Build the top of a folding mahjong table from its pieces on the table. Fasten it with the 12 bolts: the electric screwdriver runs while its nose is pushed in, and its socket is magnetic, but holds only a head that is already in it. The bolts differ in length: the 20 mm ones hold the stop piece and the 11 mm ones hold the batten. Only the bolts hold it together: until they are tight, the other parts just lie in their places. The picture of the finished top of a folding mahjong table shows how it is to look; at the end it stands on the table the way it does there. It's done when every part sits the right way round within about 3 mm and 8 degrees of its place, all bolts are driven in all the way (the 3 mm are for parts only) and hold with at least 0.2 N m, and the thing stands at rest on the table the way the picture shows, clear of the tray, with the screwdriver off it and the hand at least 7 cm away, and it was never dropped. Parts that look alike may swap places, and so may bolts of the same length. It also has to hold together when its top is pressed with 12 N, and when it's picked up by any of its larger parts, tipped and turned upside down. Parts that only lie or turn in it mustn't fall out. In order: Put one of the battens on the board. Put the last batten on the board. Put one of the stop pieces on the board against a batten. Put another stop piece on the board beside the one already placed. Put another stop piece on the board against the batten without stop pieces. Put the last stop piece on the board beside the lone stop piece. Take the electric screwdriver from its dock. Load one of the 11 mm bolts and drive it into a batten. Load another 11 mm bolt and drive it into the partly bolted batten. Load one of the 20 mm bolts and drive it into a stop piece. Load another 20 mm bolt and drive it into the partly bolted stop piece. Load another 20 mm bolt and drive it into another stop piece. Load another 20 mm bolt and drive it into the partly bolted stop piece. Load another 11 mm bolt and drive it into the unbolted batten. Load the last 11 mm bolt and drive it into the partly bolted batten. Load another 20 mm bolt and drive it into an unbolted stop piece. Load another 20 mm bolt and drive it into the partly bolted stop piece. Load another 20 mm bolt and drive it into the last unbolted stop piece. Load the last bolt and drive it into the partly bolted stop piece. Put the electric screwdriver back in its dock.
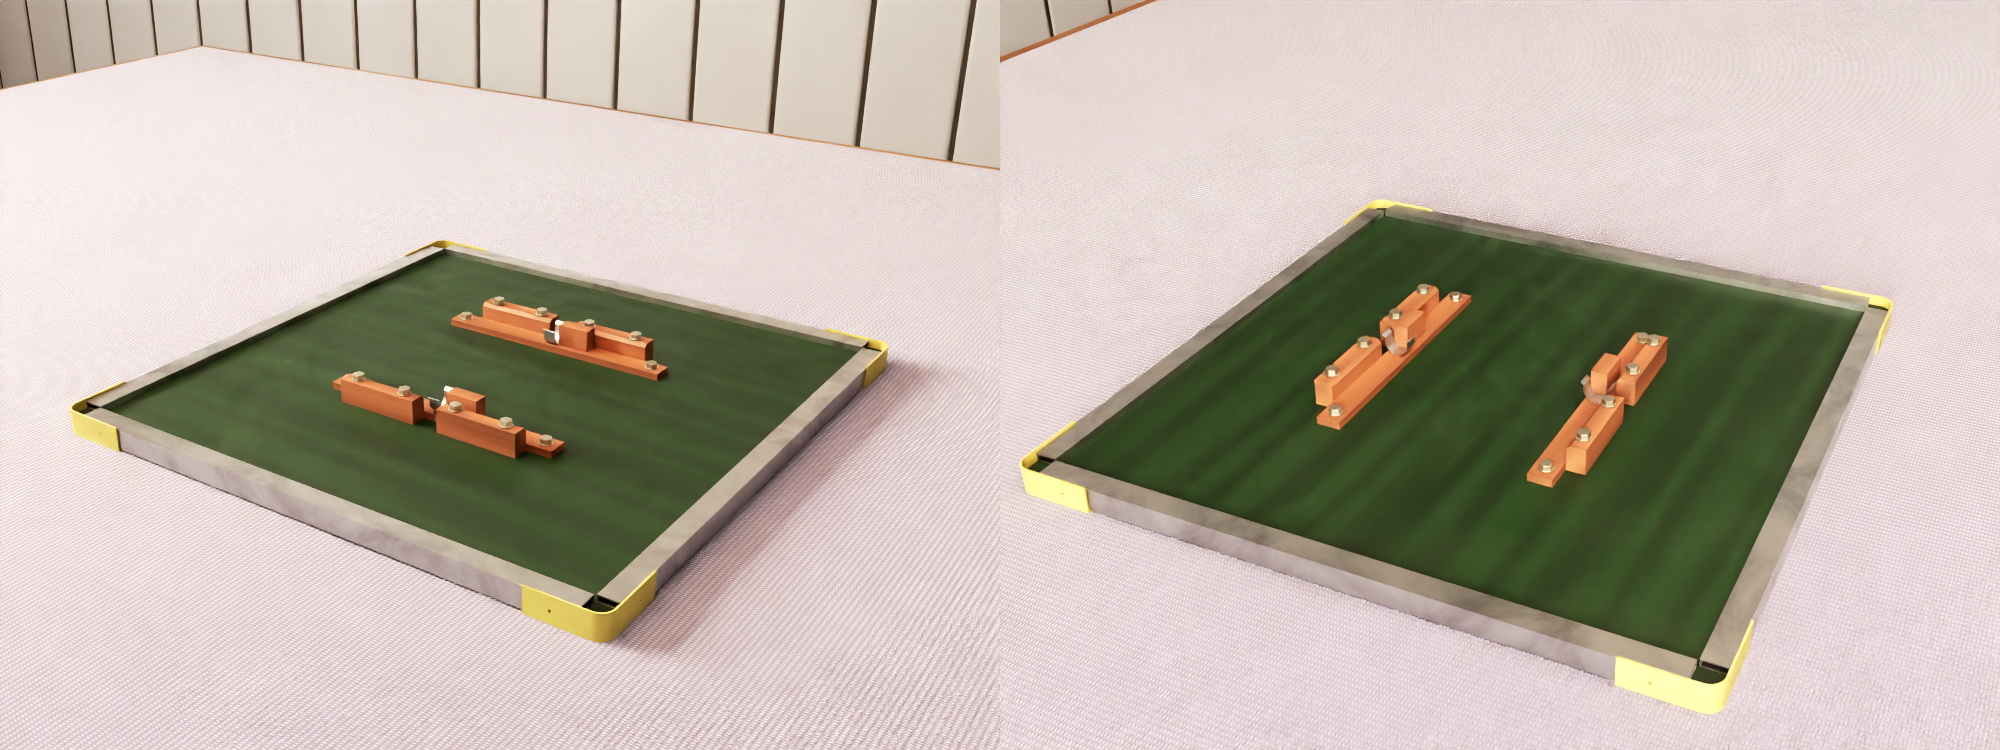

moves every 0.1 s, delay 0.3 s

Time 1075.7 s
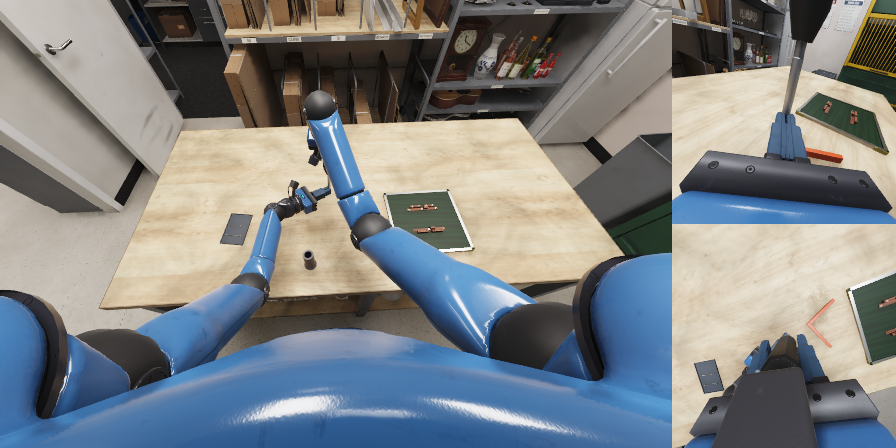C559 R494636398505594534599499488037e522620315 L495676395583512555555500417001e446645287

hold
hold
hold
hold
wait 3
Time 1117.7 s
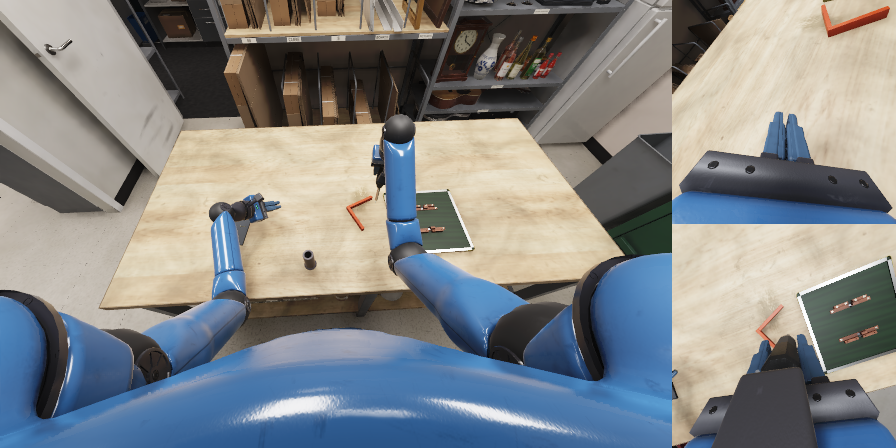C559 R543646389504594534599500489037e547637305 L440689385554562556529549418006e435649277

R542509482 L447511491488500522500
R542509482 L446511490485501521500
R543509482 L447511489483501520500
R544509482 L450510489481501517500
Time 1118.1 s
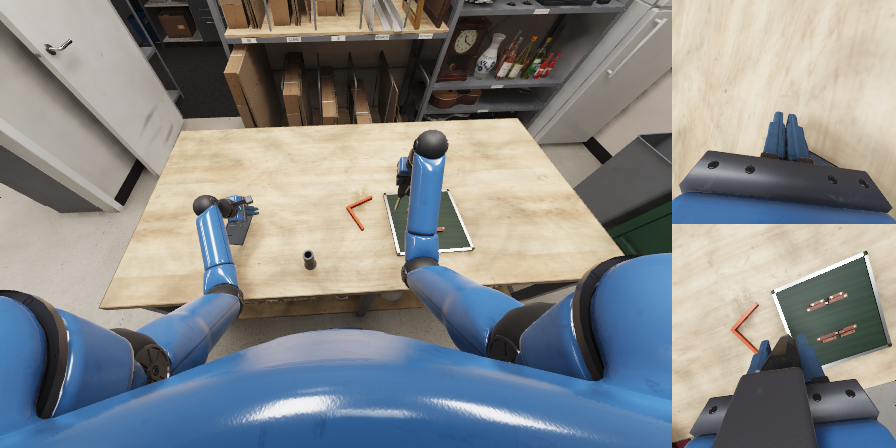C559 R563651381504594534599500489037e556642297 L416694381529584546511545412006e431647280

R543509481 L456510490479501513500
R539510483 L466507491480502509500
R531510487 L478503493483502504500
R521508491 L489501496489501502500
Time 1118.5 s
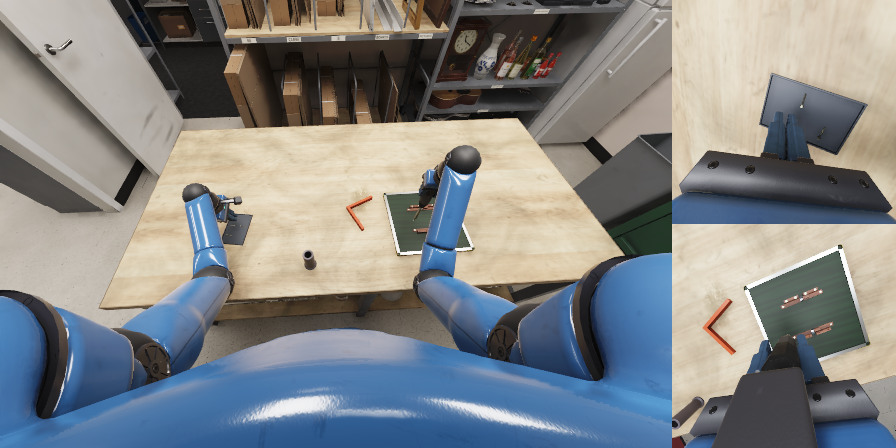C559 R580655374504594534599500489037e563646290 L395699377507596525500525403006e425640290

R510505495 L497500498495500501500
R503502498
R500500499 L500499499
hold
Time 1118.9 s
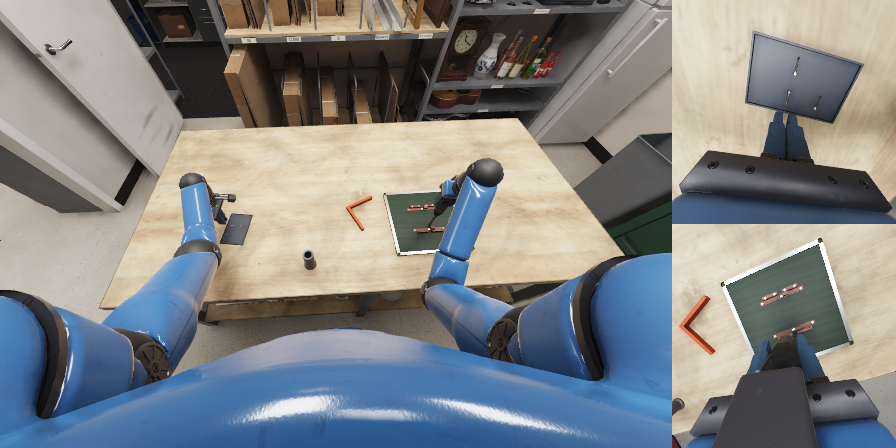C559 R594660368504594534599500488037e567647285 L384701374498600500497500400006e418629302

hold
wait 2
R500498499
hold
hold
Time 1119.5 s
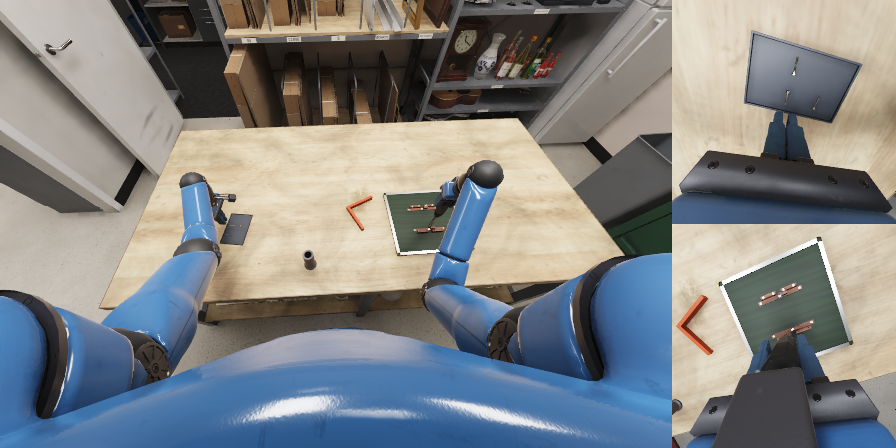C559 R594661368504594534599500488037e567648284 L384701374498600500497500400006e418628303

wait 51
R500499499 L501501500500500501500
R500502498 L505506500500501504500
R500504498 L508510499500501506500
R500504498 L509511499500501507500
R500503498 L507510500501501506500
R500502499 L504508499
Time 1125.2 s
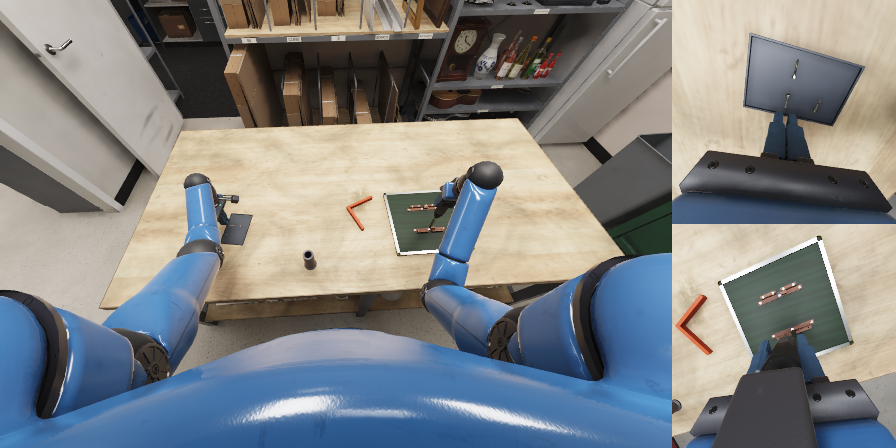C559 R595662368504594534599500488037e568648284 L386703374495600500496499400006e420629303

L501506500500500501500
R500499500 L500505500
L500503500500500499500
R499499501 L501501499500500496500
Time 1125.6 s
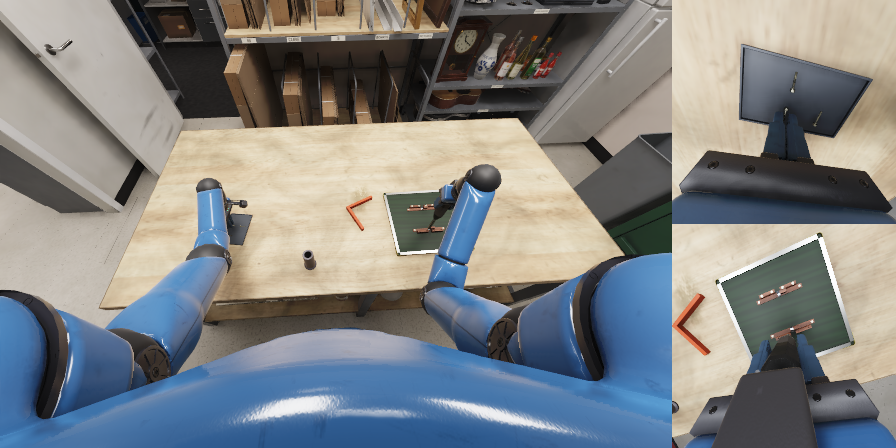C559 R594664367504594534599500488037e567648283 L388707374488599500495500400006e423632301

R498498500 L502500499500500493500
R498498498 L503500499500500492500
R498498497 L502501499500500494500
R500498497 L501502500500500497500
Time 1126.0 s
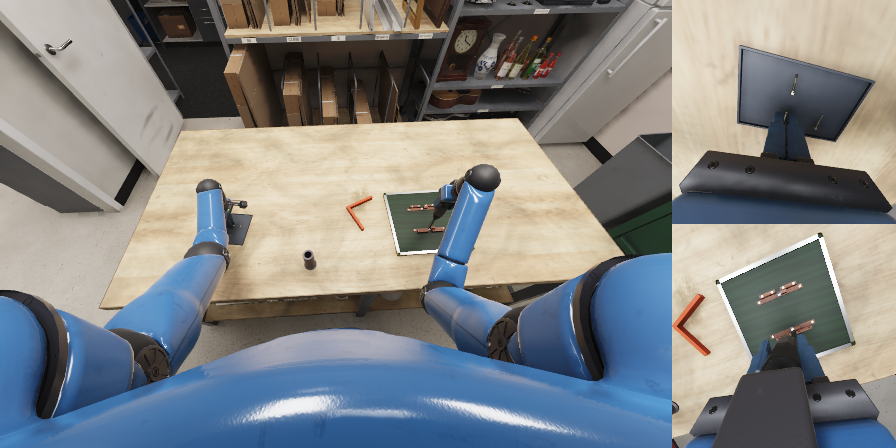C559 R594664368504594534599500488037e567648283 L389708374492600500495500400006e423631302

R502499498
R503499500 L500501499
R502498502 L500501499500500500494
R499498502
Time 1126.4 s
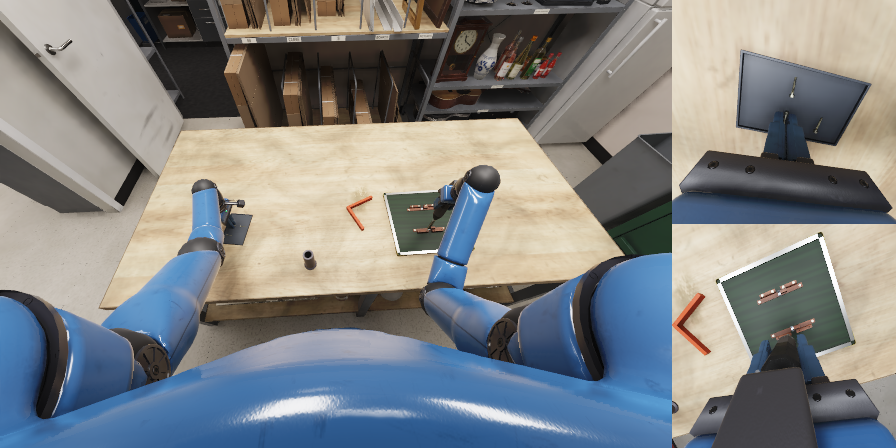C559 R594664367504594534599499488037e567649282 L390709374499600500495500400006e420628304

R497499501
R498499499
R500499498
R500499498
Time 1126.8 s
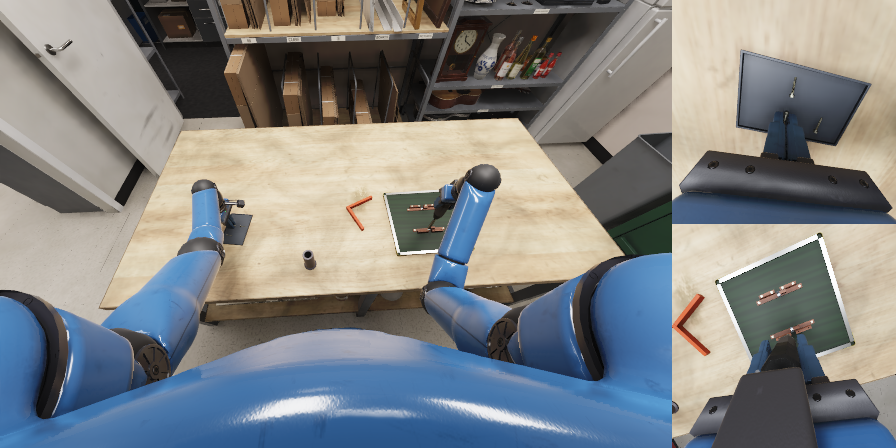C559 R594664368504594534599500488037e567648283 L389709374499600500495500400006e420628304

R500500499
hold
hold
hold
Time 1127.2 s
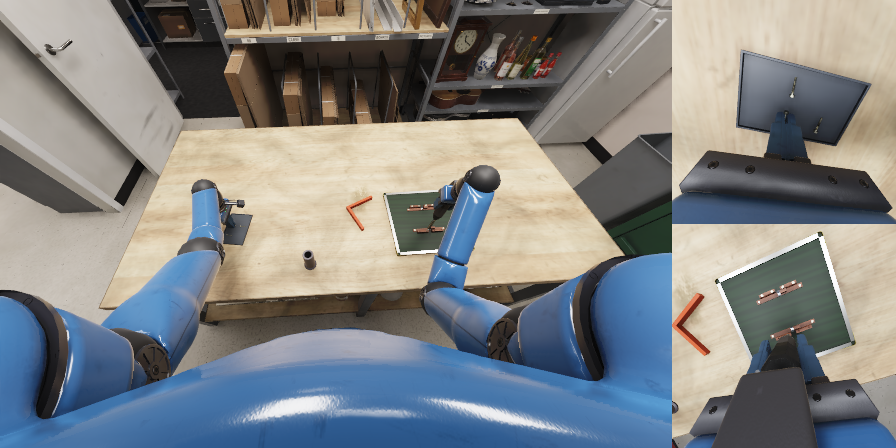C559 R594664367504594534599500488037e567649282 L389709374499600500495500400002e420628304

hold
hold
hold
hold
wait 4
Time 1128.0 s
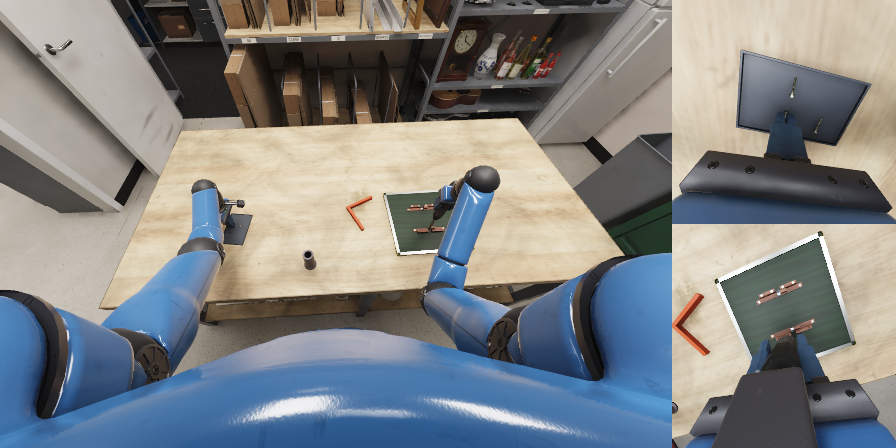C559 R594665367504594534599500488037e567649282 L390709374499600500495500400002e420628304

hold
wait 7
R499500500
R499503500
R500503499
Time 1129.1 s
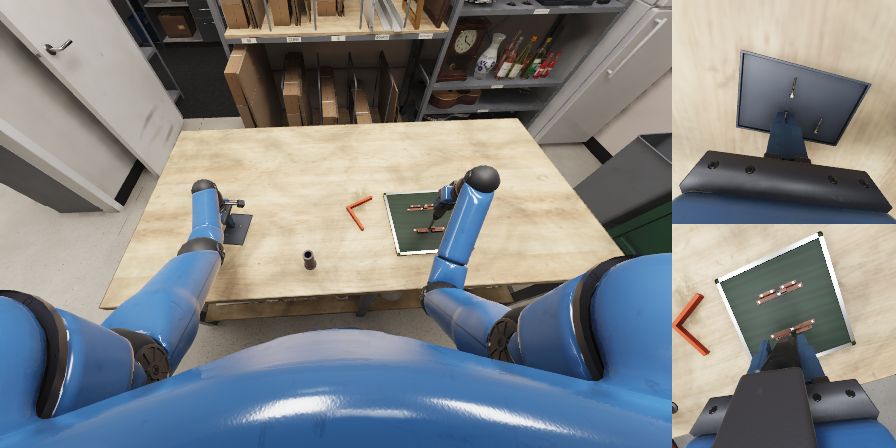C559 R594665367504594534599500488037e567649282 L390709374499600500495500400002e420628304

R500502499
R499502499
R499501500
hold
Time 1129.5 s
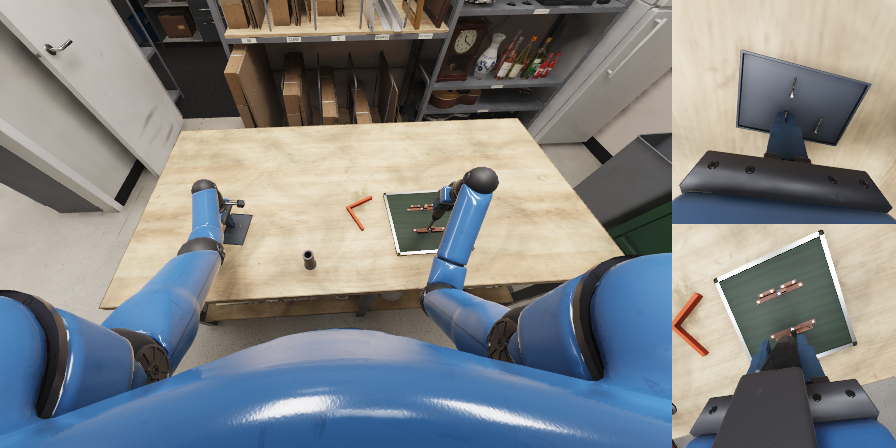C559 R594666368504594534599500488037e566649282 L390709374499600500495500400002e420628304

R499499501
R499499500
R499499498
hold
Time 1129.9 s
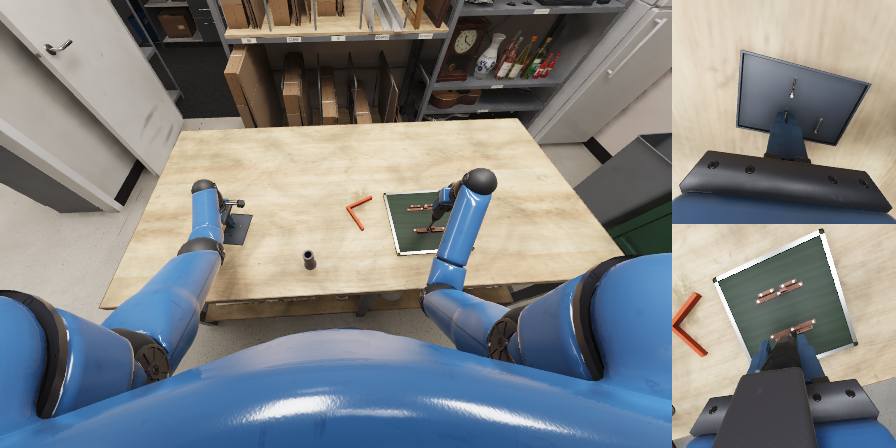C559 R594667368504594534599500488037e566649282 L390709374499600500495500400002e420628304

R501498498
hold
R501499500
R501499501
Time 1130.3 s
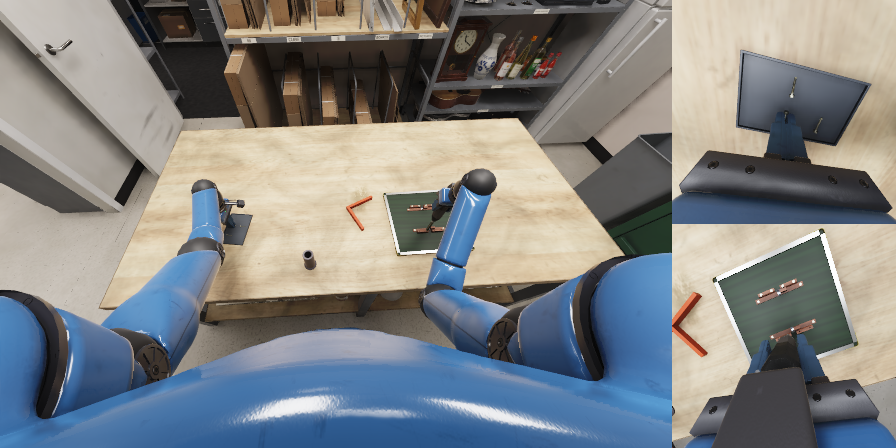C559 R594667367505594534599499488037e566649281 L389709374499600500495500400002e420628304

R499499501
hold
R499499499
hold
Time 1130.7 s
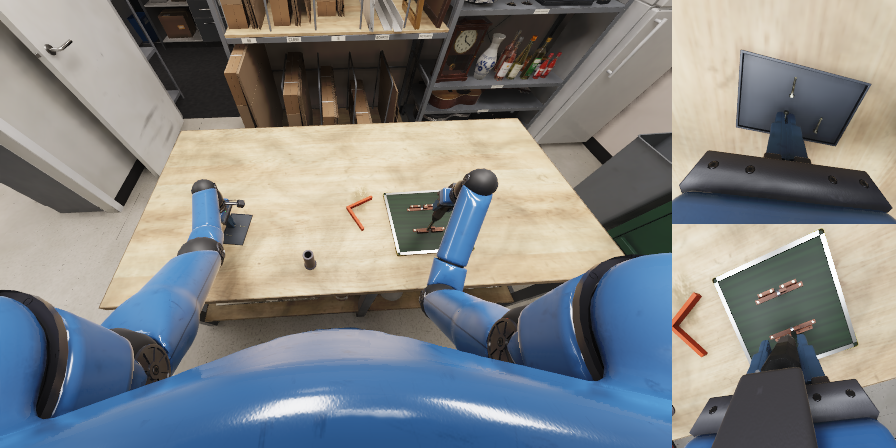C559 R595667368504594534599500488037e566649281 L390709374499600500495500400002e420628304

R500499499
hold
hold
hold
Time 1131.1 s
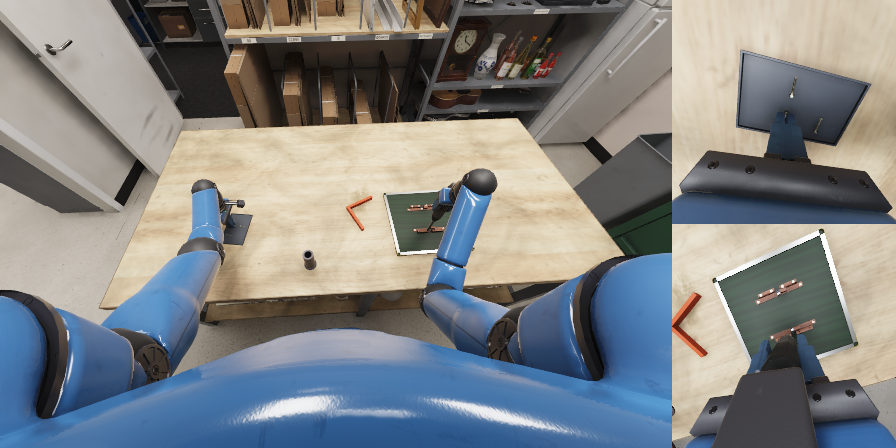C559 R594667368504594534599500488037e566649281 L390709374499600500495500400002e420628304

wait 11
R500500499 L500499499
R499501499 L500496500501500501500
R500503499 L503490501504500501500
R500504499 L507485502508500502500
R500504499 L517483501512500502500
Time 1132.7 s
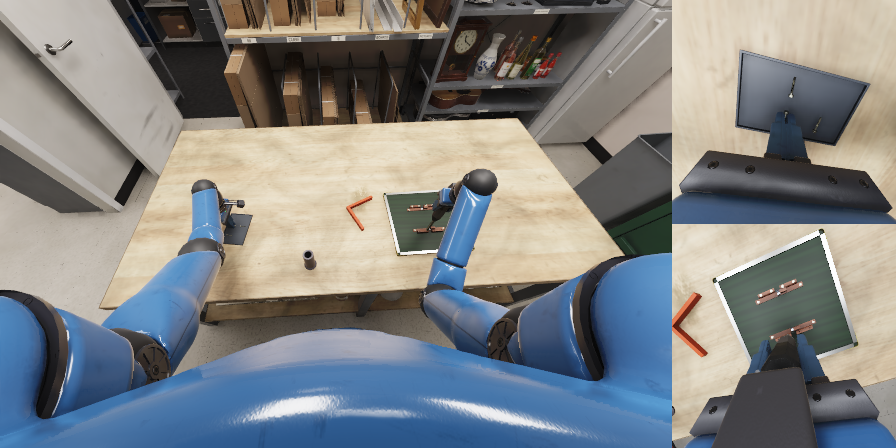C559 R595667367504594534599500488037e566649281 L390709374499600500495500400002e420628303

R500504499 L528484501516500501500
L538486499517500500500
L546488498518500498500
R500504500 L550489499517501496500
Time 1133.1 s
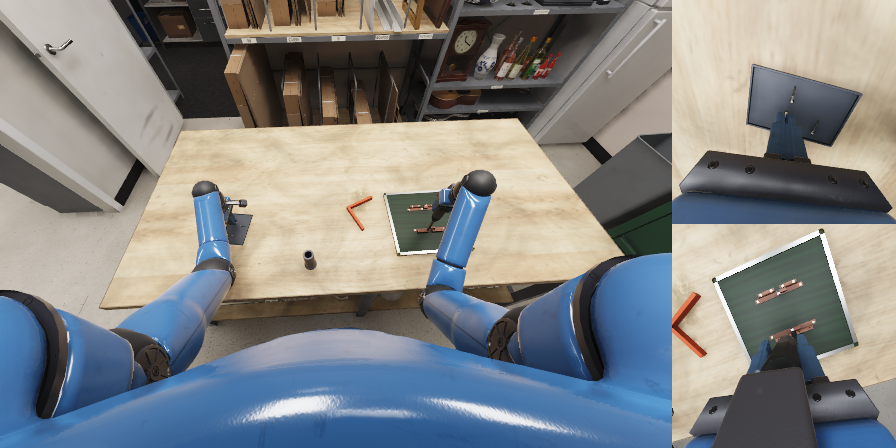C559 R595668368505594534599499488037e566649281 L394703374496599511495511401002e426638294

L552489499515502494500
L552489499513502492500
L552490499512502491500
R500504500 L552490498510502491500
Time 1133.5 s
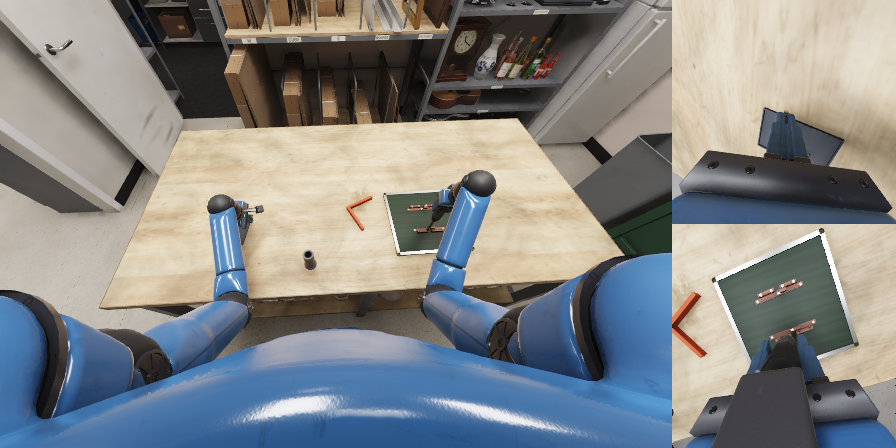C559 R595668368505594535599499488037e566649281 L415697374500592539496539408002e436649276

L552489496509503490500
L552489496508503489500
L552489496507503489500
L551489496507504489500
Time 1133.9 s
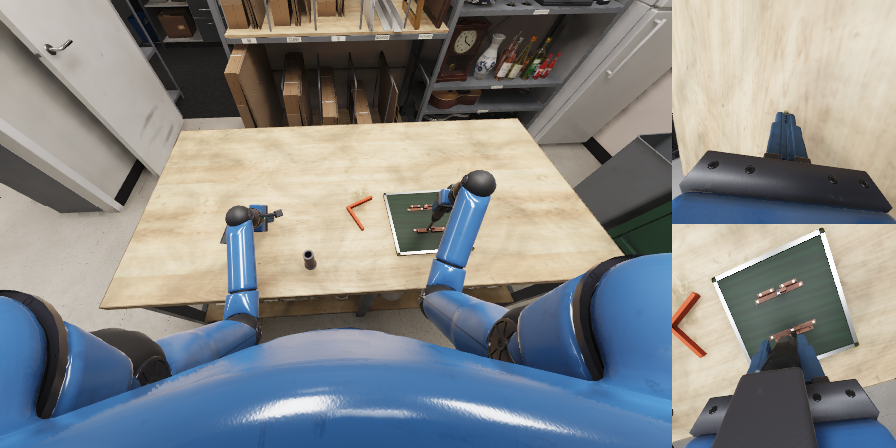C559 R595668368505594534599499488037e566649281 L438692373512583554499555416002e443653264

L551490496506504488500
L552491495504504488500
R500504500 L553490495503504487500
L552493494502504487500
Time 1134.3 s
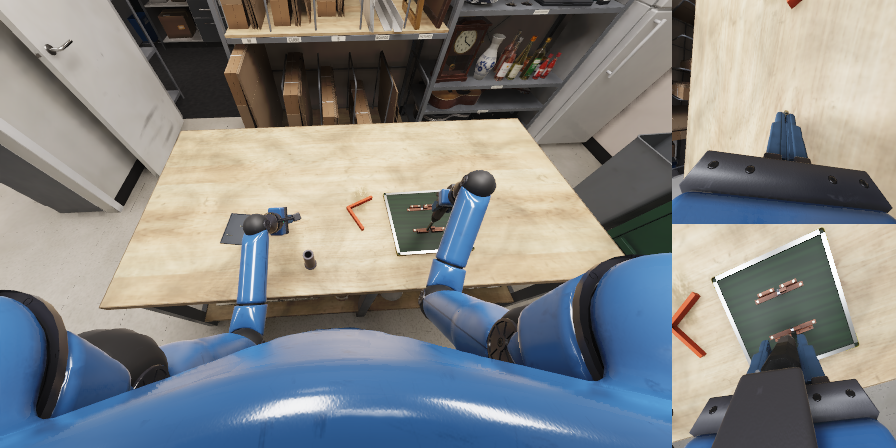C559 R595668368505594534599499488037e566649281 L461688370529573562505563423002e446655256

L551499494500504487500
L551504494497504488500
L551507494496504488500
R500504500 L551508494495504488500
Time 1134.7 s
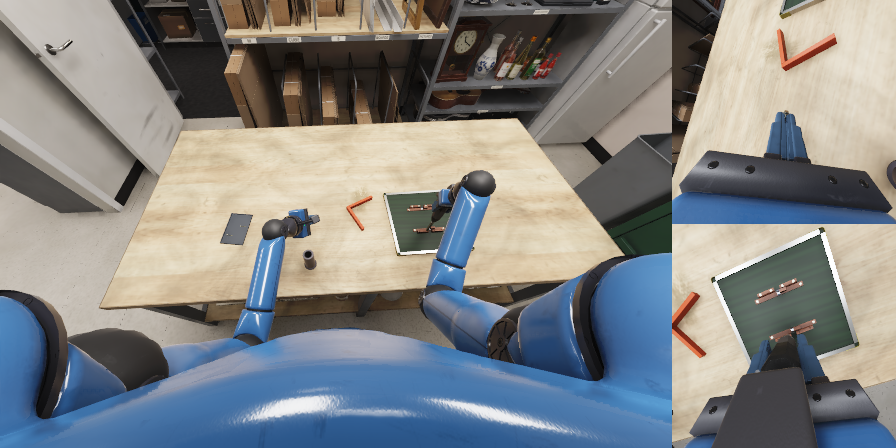C559 R595668368505594534599499488037e566649281 L485684368545564562513564425002e447655253

L551509494494503488500
L551509493493503489500
L551510493492503490500
R500504500 L551509493492502490500
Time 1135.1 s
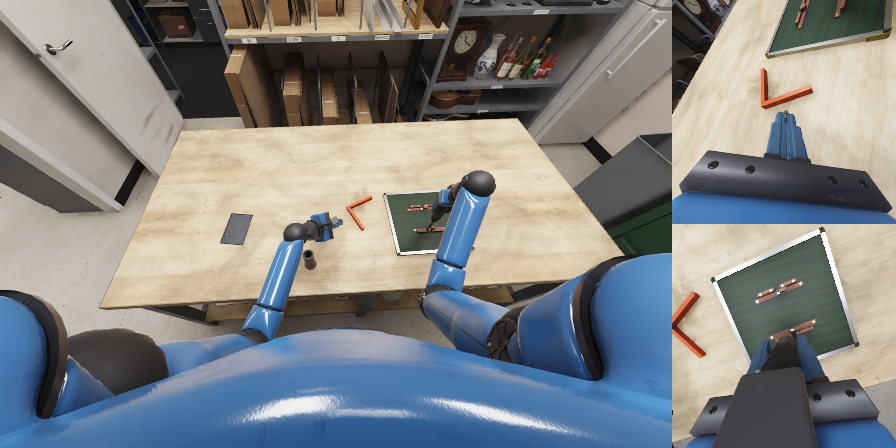C559 R595669368505594534599499488037e566649281 L505687365558559556519557420002e449655255

L550509493491502490500
L550510492490501491500
L550510493490501492500
L550510493490500492500
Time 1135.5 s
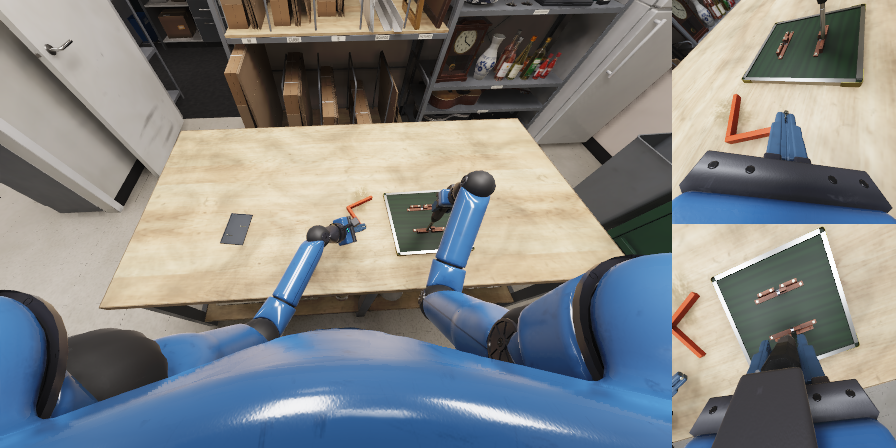C559 R595669368505594534599499488037e566649281 L530692361570554547525542413002e454654261

R500504500 L550510493489500493500
L548510493488499495500
L547510494487499496500
L541511495488499497500
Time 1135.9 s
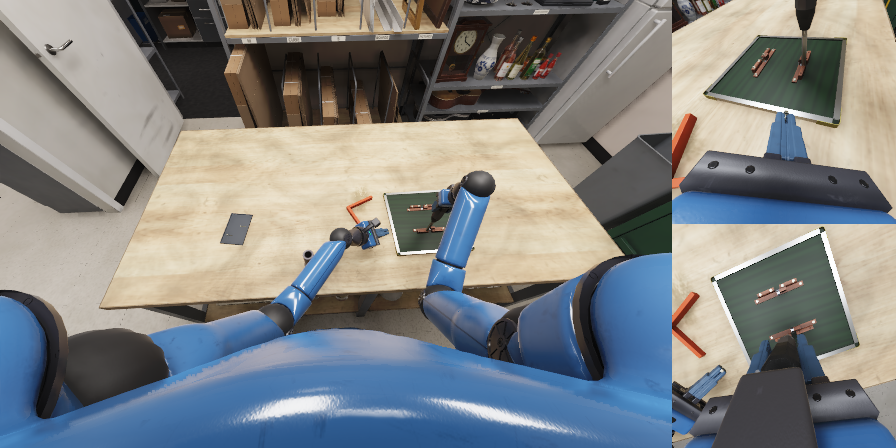C559 R595669368505594534599499488037e566649281 L553696358577551538529525408002e462651269

L533511497490498498500
L521510498493499500500
L510509499496500501500
R500504499 L504508500
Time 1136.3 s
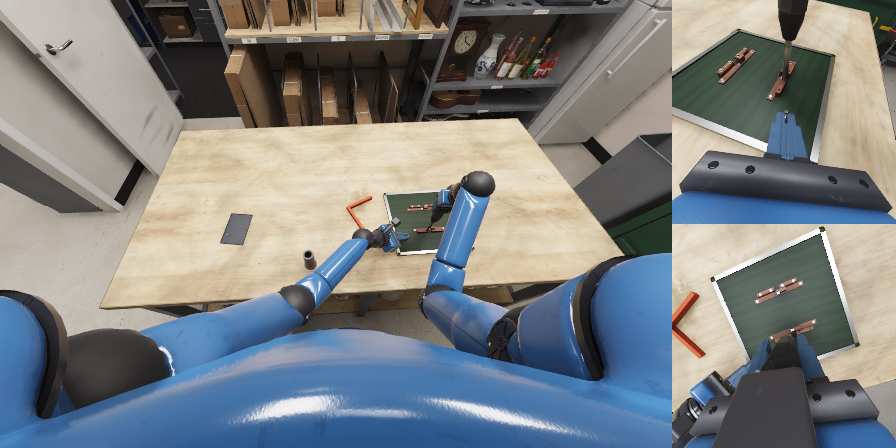C559 R594669368504594534599499488037e566649281 L572701355580552530532506405002e475644279

L501505500
L500503501
L500504501
L500504501
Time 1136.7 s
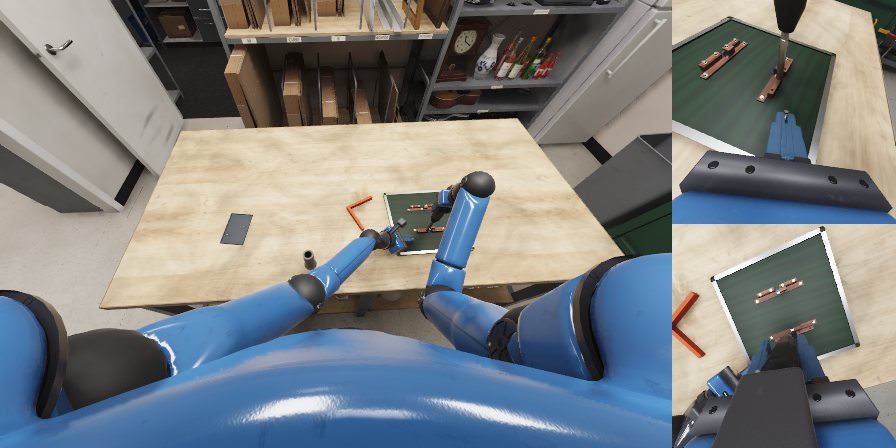C559 R595669368504594534599499488037e566649281 L577704354580554528532501405002e482638284

R500504500 L500505500
hold
hold
hold
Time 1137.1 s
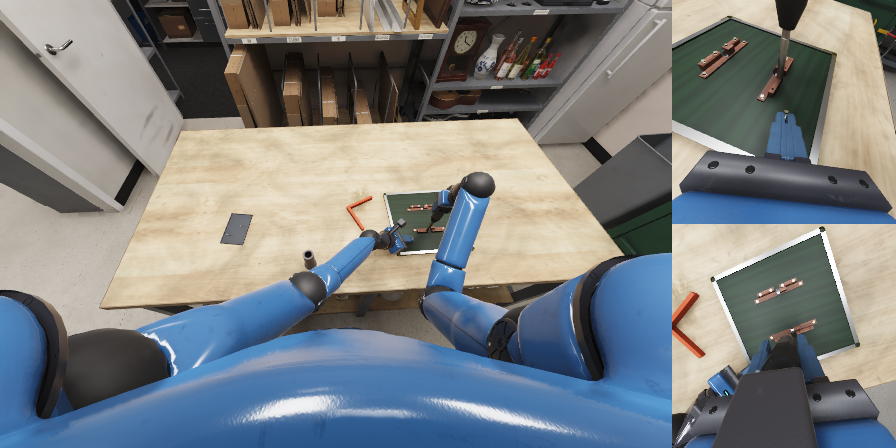C559 R595669368505594535599499488037e566650281 L577705355580553528532501405002e483637286

hold
hold
hold
hold
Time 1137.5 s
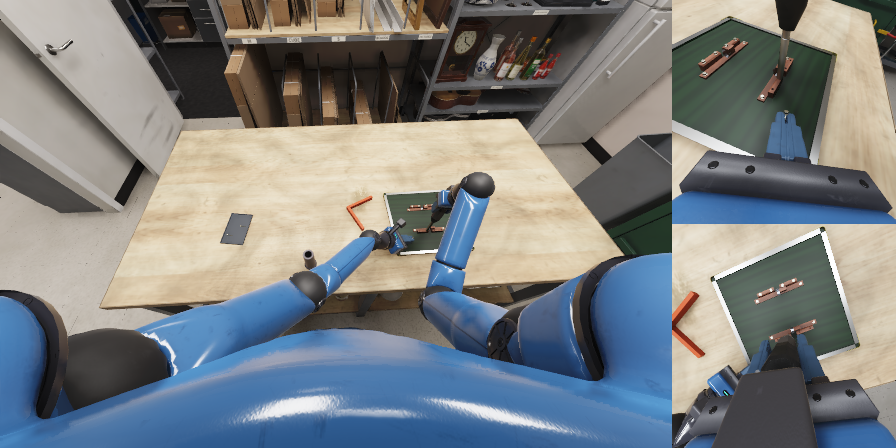C559 R595669368505594535599499489037e566650281 L577705355580553528532501405002e483637286

hold
R500501501
R500498501
R500498500
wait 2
L499505500500499501500
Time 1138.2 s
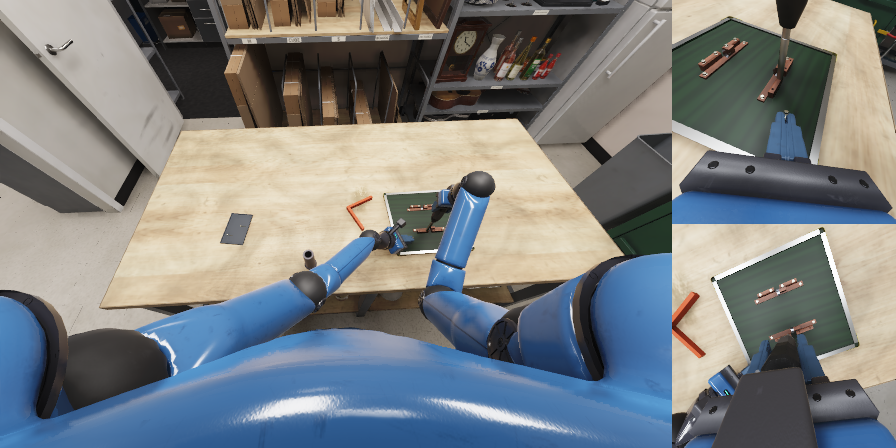C559 R595669368505594535599499488037e566649281 L577705355580553528532501405002e483637286

hold
hold
hold
hold
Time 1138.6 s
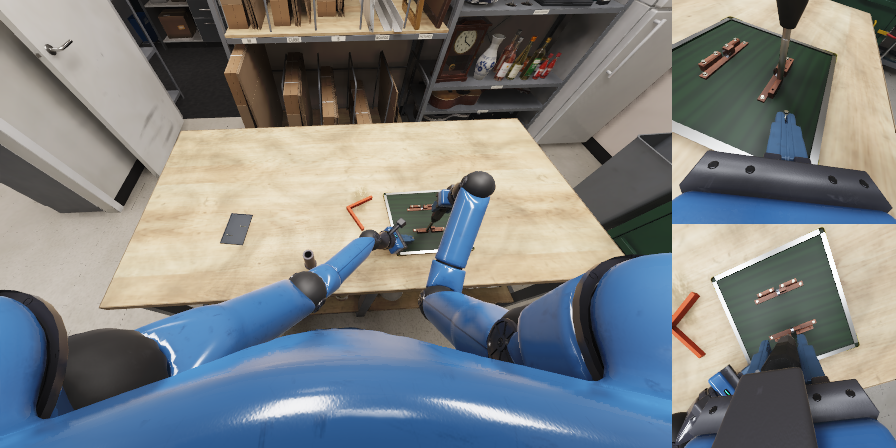C559 R594669368505594535599499488037e566650281 L577705355580553528533501406002e483637286

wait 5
R500498500
R500497500
R500493500
R500487500
R496483502 L499504499
R490481505 L498501499
R480481512 L494495502500500500500
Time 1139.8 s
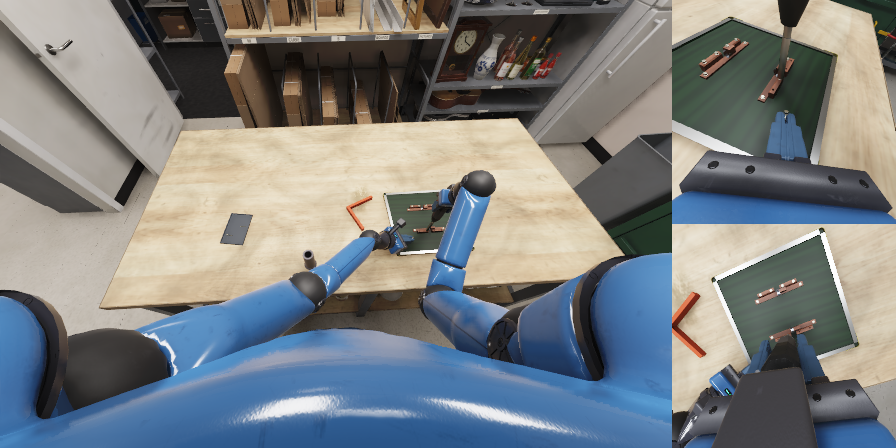C559 R594668368505594534599499488037e566649281 L577705355580553528533501406002e483637285

R470482518 L487488506501500498500
R463483520 L477483511502499495500
R460484521 L467483515502497494500
R461485521 L461484518502497493500
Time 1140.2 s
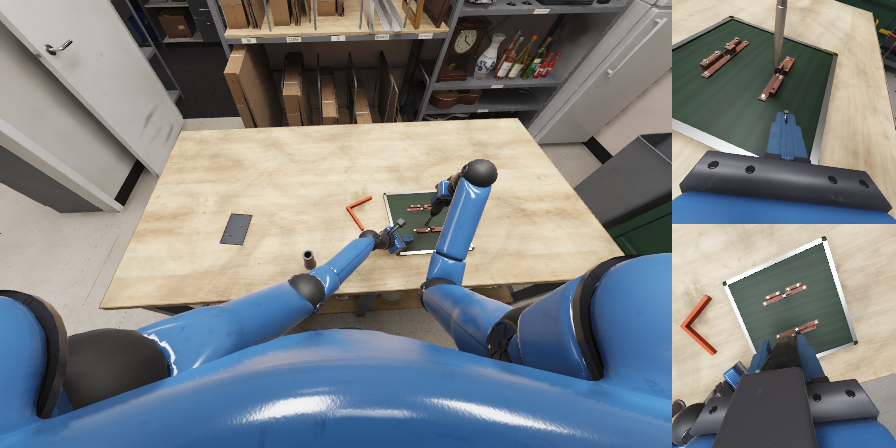C559 R589660370504594534599500488037e565647286 L575704355580553529533501406002e481639284

R461486522 L459485521502497493500
R462486522 L457486522502497493500
R462485522 L457486522503497493500
R461485521 L456486522503496493500
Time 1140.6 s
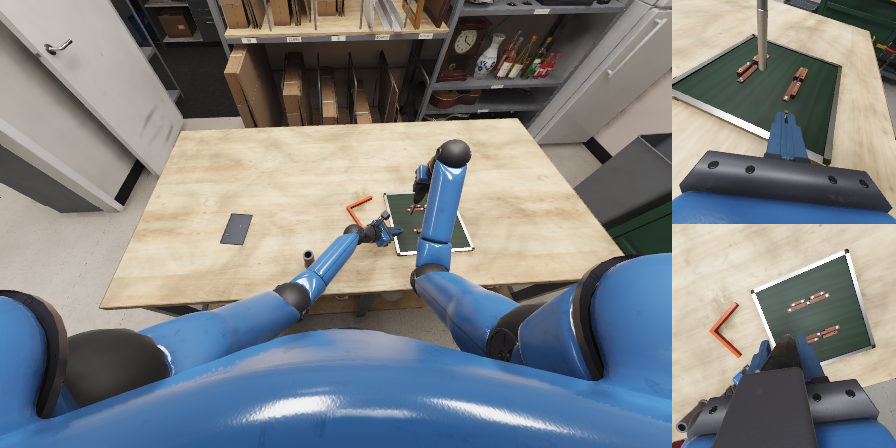C559 R573653380505594534599499488037e561644294 L562697362583546533536501407002e471644280

R460484518 L456485521503496493500
R459483513 L456485521504496493500
R457483508 L456486521504496493500
R456484504 L456486521504496493500
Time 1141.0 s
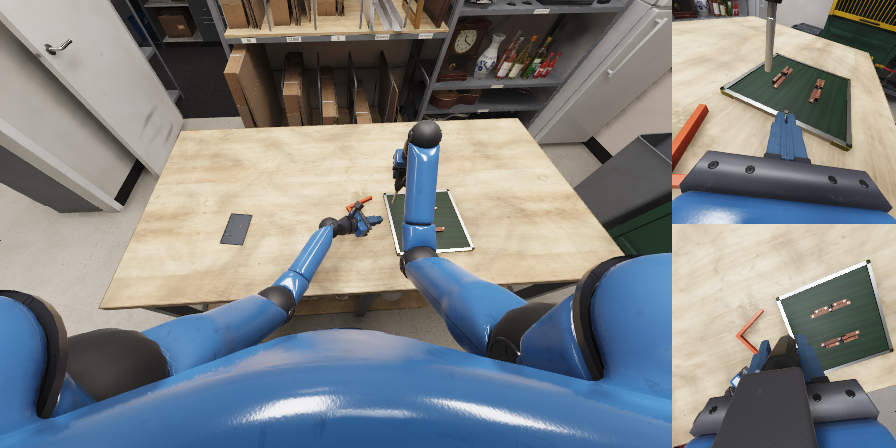C559 R558649389505594534599499488037e553638304 L545692370585537538540500409002e461647279

R457484502 L457486522504496493500
R456484500 L456485522504496494500
R455483500 L456485521504495494500
R455483500 L459486520504496494500
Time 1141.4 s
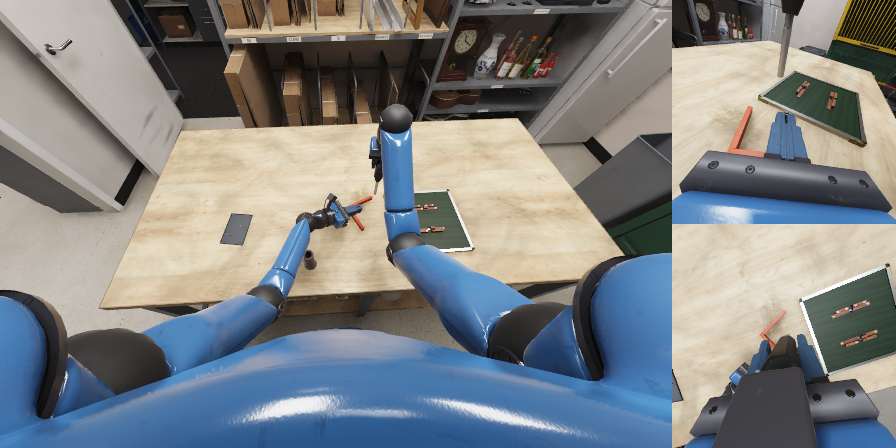C559 R537641394505594534599499488037e544632310 L523685381586524545547500412002e455648280

R457483500 L463487518504496494500
R460486501 L472490514503497496500
R464490503 L483494508502498497500
R469493504 L492496504
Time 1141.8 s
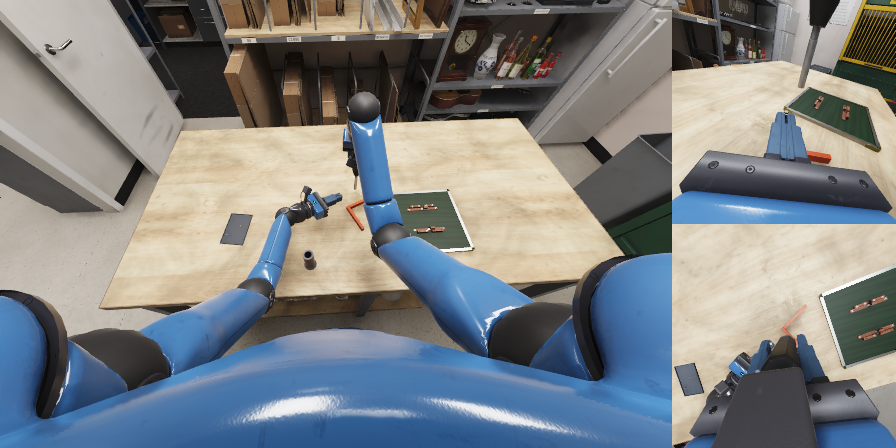C559 R519635395505594534599499488037e534626313 L506679390585514551552501414002e449646285

R475497505 L498499500
R482499505
R488499503
R494498502
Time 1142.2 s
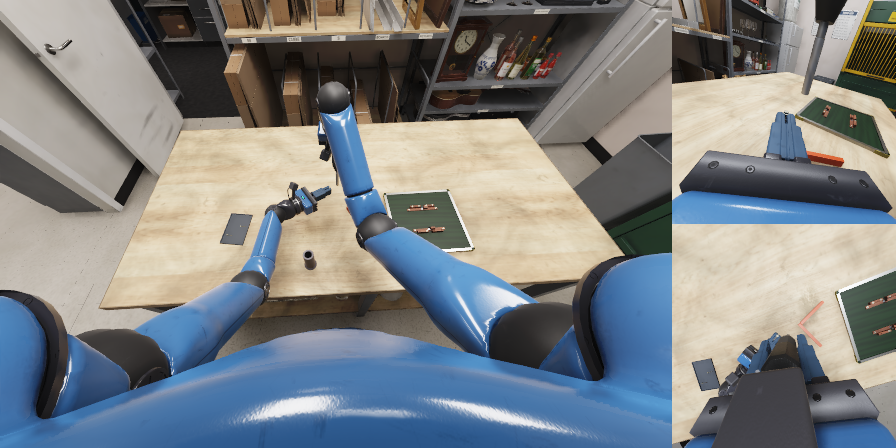C559 R502631396505594534599499488037e525620315 L495676395583506555555501416002e446644288

R498499500
hold
hold
hold
